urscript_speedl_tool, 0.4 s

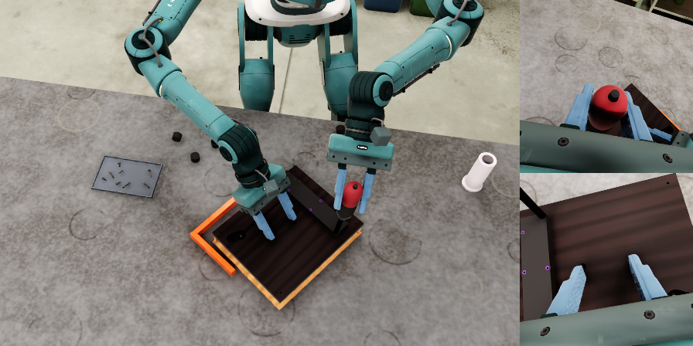R 47 1004 516, 41 81 -42, -71 0 -70, 56. L 167 833 467, -15 64 -75, -99 -4 17, 33. Base. Camera 1830, 0 84 54, 100 0 0

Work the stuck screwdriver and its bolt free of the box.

speedl(in_tool([-0.002, 0.000, 0.003, 0.00, 0.00, 0.00]), a=5) # right
rq_move(125) # right
speedl(in_tool([-0.007, -0.016, -0.012, -0.01, 0.01, -0.03]), a=5) # left
rq_move(231) # left
set_base([0.000, 0.000, 0.000])
